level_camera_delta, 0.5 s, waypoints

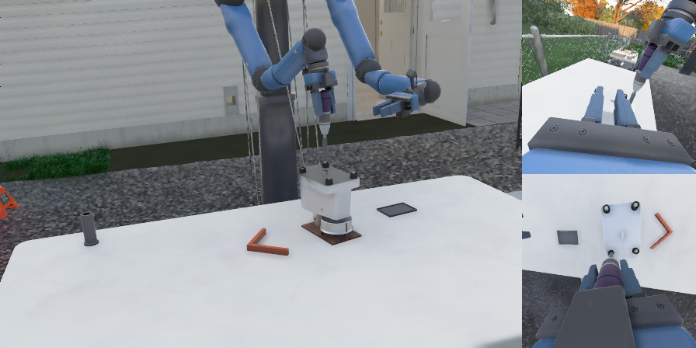R 185 342 1675, 12 98 -17, -83 0 -55, 41. L 357 351 1665, -84 15 -52, -53 0 85, 23. Base. Camera 1480, -2 31 95, 100 6 0

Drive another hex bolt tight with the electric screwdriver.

R500515501500501499460 L500500500500500500499 B499500500
